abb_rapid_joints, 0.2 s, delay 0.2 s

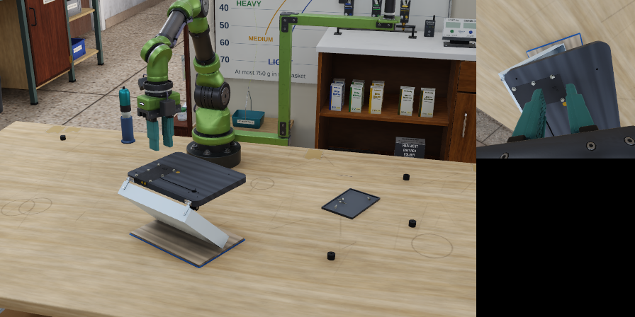R joints 9 16 11 90 -26 83 -78, 432 3 230, 7 2 -100, -83 55 -5, 30. Camera 1824 575 840, -88 -24 -40, -26 97 -1
MoveAbsJ [9.0,16.1,10.8,90.3,-25.8,82.9,-78.5], vmax, fine, tool0;
g_MoveTo 29.8;

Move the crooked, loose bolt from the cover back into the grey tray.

MoveAbsJ [4.3,16.7,13.2,91.1,-39.9,83.8,-93.8], vmax, fine, tool0;
